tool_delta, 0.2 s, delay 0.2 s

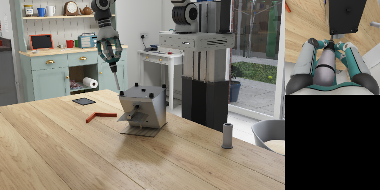R -140 219 1536, 19 97 -16, 25 -20 -95, 19, tips 0 -31 149, 17 -3 146, 5 9 141, -7 10 143, -17 4 144. Base. Camera 571, -1 24 97, 100 2 0

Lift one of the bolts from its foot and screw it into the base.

R524491503503490499485t499533482i484500492m489490490r511485487l525480488 B500500500
